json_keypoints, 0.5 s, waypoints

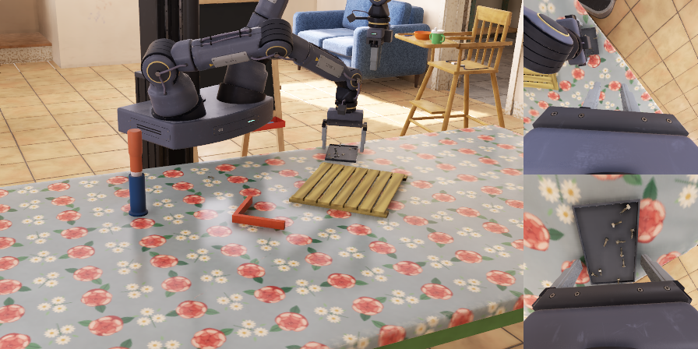R 415 241 779, 0 -1 -100, -87 -50 0, 110. L 433 368 1027, 0 0 -100, -33 94 0, 37. Base. Camera 1514 -1470 1446, -60 72 -36, 76 65 2
{"right": {"points": [415.1, 241.8, 899.3, 471.1, 273.7, 779.1, 358.7, 208.6, 779.6]}, "left": {"points": [432.9, 368.6, 1147.1, 423.5, 394.8, 1027.0, 442.3, 341.6, 1027.1]}, "base": [0.0, 0.0, 0.000]}

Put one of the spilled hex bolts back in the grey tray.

{"right": {"points": [445.0, 171.3, 966.6, 508.3, 184.3, 846.4, 381.1, 157.3, 846.8]}, "left": {"points": [410.8, 287.1, 1184.6, 415.8, 312.8, 1064.4, 405.4, 260.3, 1064.7]}, "base": [0.1, 0.1, 0.000]}
